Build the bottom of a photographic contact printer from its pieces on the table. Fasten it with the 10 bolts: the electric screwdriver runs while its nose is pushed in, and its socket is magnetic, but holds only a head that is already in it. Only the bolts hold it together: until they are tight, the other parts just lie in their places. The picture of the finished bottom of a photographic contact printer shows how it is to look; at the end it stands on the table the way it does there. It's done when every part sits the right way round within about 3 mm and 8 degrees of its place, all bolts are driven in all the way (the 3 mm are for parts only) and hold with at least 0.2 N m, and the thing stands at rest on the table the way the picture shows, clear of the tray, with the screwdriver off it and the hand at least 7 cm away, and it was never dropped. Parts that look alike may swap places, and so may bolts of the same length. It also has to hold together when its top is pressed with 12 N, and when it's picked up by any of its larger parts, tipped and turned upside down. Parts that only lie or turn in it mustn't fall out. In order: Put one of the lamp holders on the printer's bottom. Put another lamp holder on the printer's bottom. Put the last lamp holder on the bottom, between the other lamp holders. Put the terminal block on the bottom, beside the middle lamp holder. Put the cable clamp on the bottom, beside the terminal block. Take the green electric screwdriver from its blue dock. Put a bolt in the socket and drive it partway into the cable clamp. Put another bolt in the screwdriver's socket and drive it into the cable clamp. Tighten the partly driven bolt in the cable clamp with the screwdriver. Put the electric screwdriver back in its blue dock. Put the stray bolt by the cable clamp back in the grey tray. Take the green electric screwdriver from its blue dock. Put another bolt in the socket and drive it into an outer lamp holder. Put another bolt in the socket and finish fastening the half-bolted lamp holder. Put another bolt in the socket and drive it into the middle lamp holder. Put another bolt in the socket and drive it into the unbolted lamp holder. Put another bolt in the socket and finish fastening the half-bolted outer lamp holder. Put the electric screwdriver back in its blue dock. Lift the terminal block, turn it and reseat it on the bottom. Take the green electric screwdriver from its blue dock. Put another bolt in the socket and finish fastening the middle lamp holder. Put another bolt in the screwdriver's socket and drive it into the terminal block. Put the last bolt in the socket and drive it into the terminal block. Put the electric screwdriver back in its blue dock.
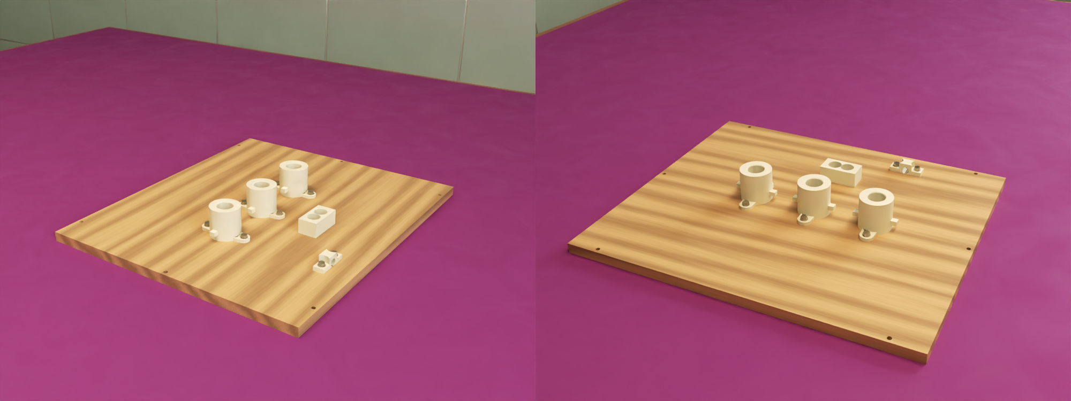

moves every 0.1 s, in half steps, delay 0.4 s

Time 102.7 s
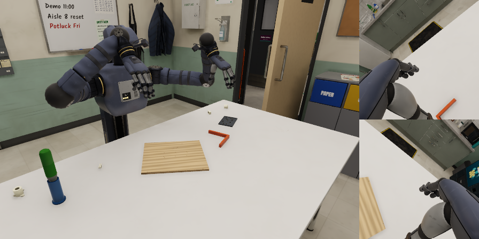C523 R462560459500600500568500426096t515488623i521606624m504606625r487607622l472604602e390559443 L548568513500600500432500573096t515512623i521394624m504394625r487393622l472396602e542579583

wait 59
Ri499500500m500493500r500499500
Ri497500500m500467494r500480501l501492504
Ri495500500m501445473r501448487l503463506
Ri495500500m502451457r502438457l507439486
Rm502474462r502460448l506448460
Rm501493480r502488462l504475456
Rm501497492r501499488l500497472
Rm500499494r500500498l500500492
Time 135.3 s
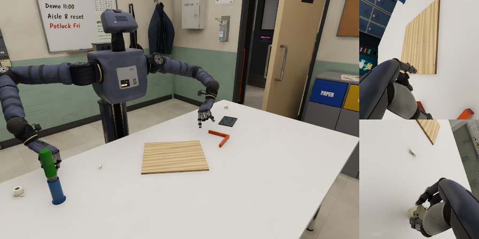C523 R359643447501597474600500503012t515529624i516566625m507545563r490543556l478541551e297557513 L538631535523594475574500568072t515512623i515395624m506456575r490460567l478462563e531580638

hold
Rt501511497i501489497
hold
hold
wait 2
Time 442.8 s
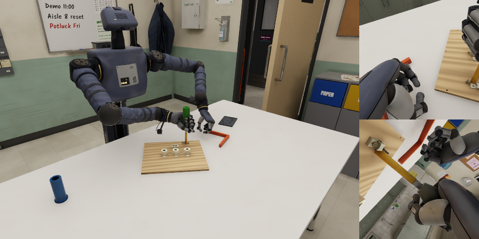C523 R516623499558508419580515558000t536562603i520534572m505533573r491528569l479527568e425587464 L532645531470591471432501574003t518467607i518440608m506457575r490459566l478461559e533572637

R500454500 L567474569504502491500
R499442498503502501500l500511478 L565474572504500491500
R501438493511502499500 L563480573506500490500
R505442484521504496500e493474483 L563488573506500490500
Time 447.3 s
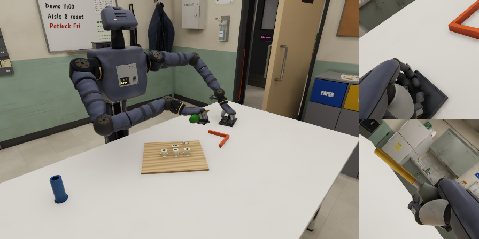C523 R531615489551580469581443484000t536562603i520534572m506533572r491528568l479527568e417601468 L579655581491598484435507576003t518466606i518440608m506457575r490459566l478461559e526559651

Lt500498500i501506499
hold
Lt499499501
Rm500512483 Lt500502500i499500500
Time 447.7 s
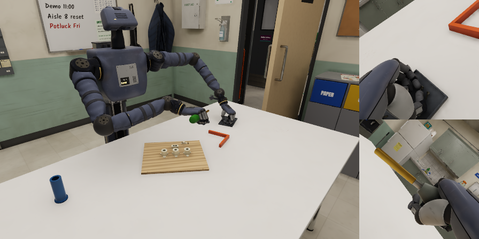C523 R531615489551580469581443484000t536562603i520534572m505533572r491528568l479527568e417601468 L579656581491598484435507576000t518463606i518444608m507457574r490459566l478461559e526559651

Lt500500499i500502499m500500499
Lt500499499m500500497r500500497l501500497
Lt500498499i501503498
Rr497515486 Lt500498500i500502499r500500498l501500499
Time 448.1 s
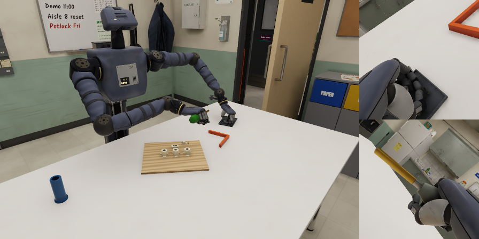C523 R531615489551580469581443484000t536562603i520534572m505533572r491528568l479527568e417601468 L578656581491598484435507576000t518461606i519448608m507457574r490459566l478461559e526559651

Lt500499500i500501500m500500501r500500501l500500501
Lt500501500i500499500m500500502r500500502
Lt500503500i500497500r500500502l499500502
Rr498516486 Lt500504500i499496500
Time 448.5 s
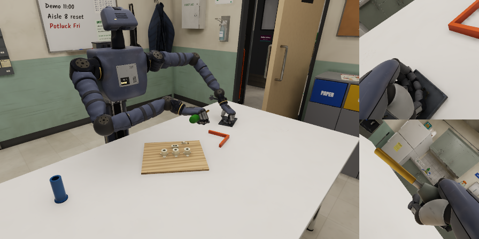C523 R531615489551580469581443484000t536562603i520534572m505533572r491528568l479527568e417601468 L578656581491598484435507576000t518462605i519449607m507457572r490460563l479461557e526559651

Ri501509484 Lt500506501i499495500l500500501
Lt500505502
Lt500504501
Lt500503500
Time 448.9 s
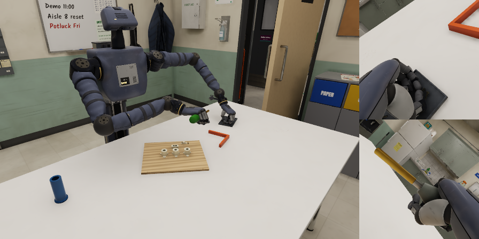C523 R531615489551580469581443484000t536562603i520534572m505533572r491528568l479527568e417601468 L578656581491598484435507576000t518463605i519447608m507457573r490460565l478461559e526559651

Lt500503500
hold
L499498498
L499494498
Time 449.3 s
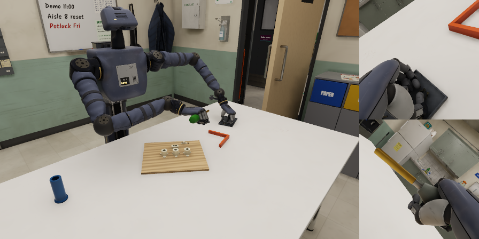C523 R531615489551580469581443484000t536562603i519534573m505533572r491528568l479527568e417601468 L578656581491598484435507576003t518467605i518443608m507457574r490460565l478461559e526559651

L500484500
L502474504t500498500i500497500
Rl499511478 L505458506t500496500r500500501
Rr498516486 L512446510t500497501m500500501
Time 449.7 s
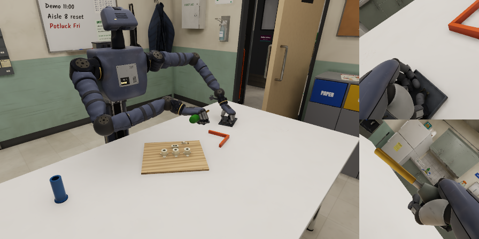C523 R531615489551580469581443484000t536562603i519534573m505533572r491528568l479527568e417601468 L578656581491598484435507576005t518469605i518443608m507457574r490460565l478461559e526559651

L513450511
L510464511
L507480505
hold
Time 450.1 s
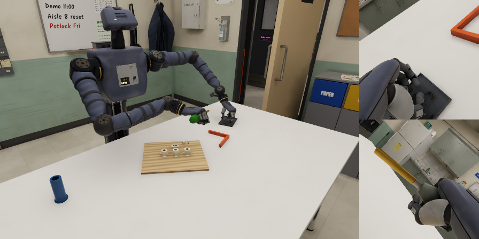C523 R531615489551580469581443484000t536562603i519534573m505533572r491528568l479527568e417601468 L579649582492598484435507576003t518467606i518440608m507457574r490460566l478461559e525556653

hold
Rl500511478
Ri502509483
Rr498516487
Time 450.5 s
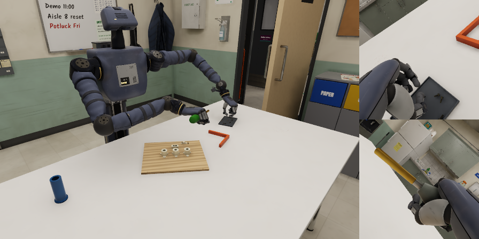C523 R531615489551580469581443484000t536562603i519534573m505533572r491528568l479527568e417601468 L581643584491598484435507576003t518466606i518440608m507457574r490460566l478461559e523554655

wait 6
Rr498516486
L497500499500502500500
L496506497500510500500
L494516497502522499500
L489526492502538499500
L487532489500548500500
Rm500512484 L487534489498550501500
L486536491500544500500
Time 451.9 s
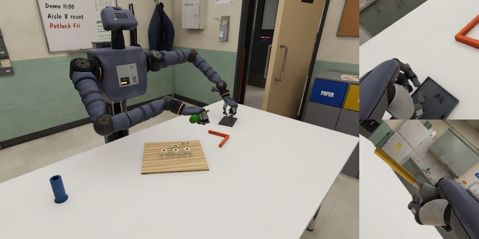C523 R531615489551580469581443484000t536562603i520534572m505533572r491528568l479527568e417601468 L581643583491598484437507578003t518466606i518440608m507457574r490460566l478461559e523554655

L490534494499530498500
L495528498499516498500
L498518501
L497508499
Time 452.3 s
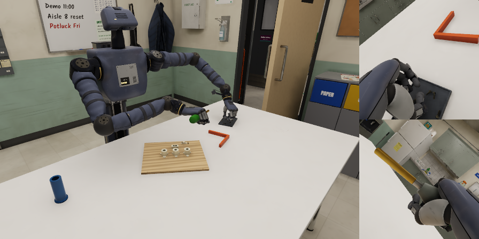C523 R531615489551580469581443484000t536562603i520534572m506533572r491528568l479527568e417601468 L579650581486598488465507593003t518466606i518440608m507457574r490460566l478461559e527560649

L500504500
L500504500
Lt500499499i500502499m500500499r500500499
Lt500498499i500503499m500500497r500500497l501500498
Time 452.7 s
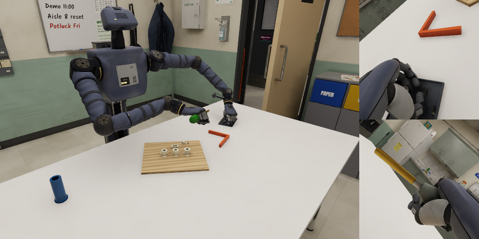C523 R531615489551580469581443484000t536562603i520534572m506533572r491528568l479527568e417601468 L577656581485598489479508597003t518466606i518440608m507457574r490460566l478461559e530564645

hold
Lm500500497r500500497l501499497
Lt500499501i500501500m500500497r500500497
Lm500500497l500500498
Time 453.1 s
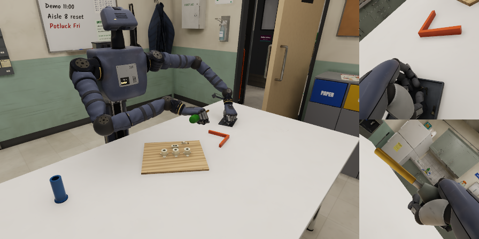C523 R531615489551580469581443484000t536562603i520534572m506533572r491528568l479527568e417601468 L577656581485598489479507597001t518465605i518441607m507457574r490460565l478461559e530564645

Lt500499501i500501500m500500497r500499498l500500498
Rm499512483 Li500501500m500499498r500499498
R500500500500500500500 L500500500t500499500i500501500l500499499
Lt500499500i500501500
Li500501500
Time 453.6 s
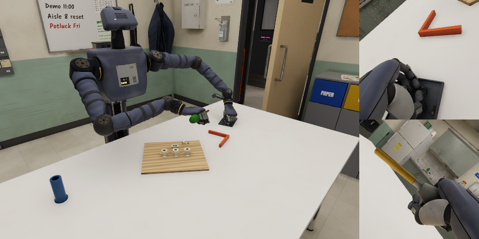C523 R531615489551580469581443484000t536562603i520534572m506533572r491528568l479527568e417601468 L577656581485598489479507597000t518463605i519443607m507457569r490460561l479460555e530564645

hold
Lt500499501i500501500
hold
Li500501500
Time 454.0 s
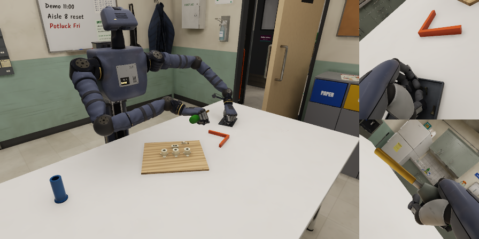C523 R531615489551580469580443484000t536562603i520534572m505533572r491528568l479527568e417602468 L577656581485598489479507597000t518462605i519444607m507456567r490459560l478459554e530564645

Rm500512483 Lt499499500i500501500
Ri501509484
L498502501m500500501r500500501l500501501
Lt500498502i500503501m499501507r500501507l500502506
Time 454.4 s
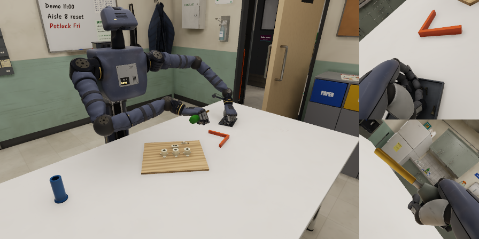C523 R531615489551580469580443484000t536562603i520534572m505533572r491528568l479527568e417601468 L577656581485598489479507597000t518461605i519445607m507456567r490459559l478459554e530564645

L498502501t500498502
Lt500502501i500499500
Lt500500499i500502498m500499500r500500499l501499500
Lm500500497r500500497l501499497
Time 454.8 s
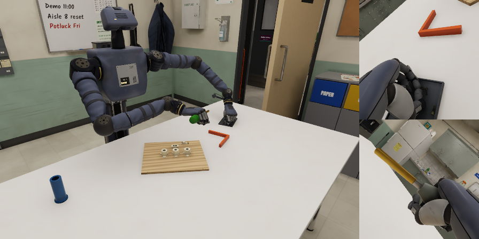C523 R531615489551580469580443484000t536562603i519534573m505533572r491528568l479527568e417601468 L577656581485598489479507597000t518460605i519446607m507456567r490459560l478460554e530564645

Lt500499500
Lm500500497r500500497l500500498
Lm500500497r500500497l500500498
Ll500500498
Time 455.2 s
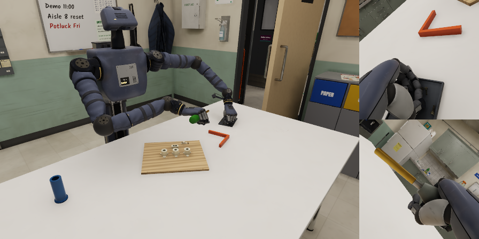C523 R531615489551580469580443484000t536562603i519534573m505533572r491528568l479527568e417601468 L577656581486598489479507597000t517460605i519446608m506457573r490460566l478461559e530564645

Lm500499498r500499498l500499498
Lm500499498
Lr500499499
hold
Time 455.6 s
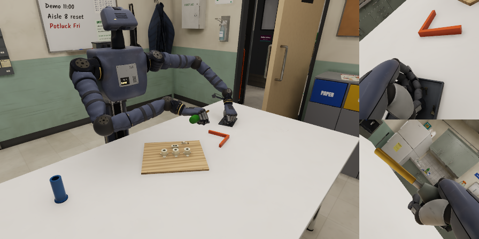C523 R531615489551580469580443484000t536562603i519534573m505533572r491528568l479527568e417601468 L577656581486598489479507597000t517460605i519446607m506457569r490460561l479460556e530564645

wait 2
L498500501
L498498501501500502500
L497490499
Ri502509483 L495480494501496502500
L487470484504490507500
L475464473507484514500t500498499i500502499
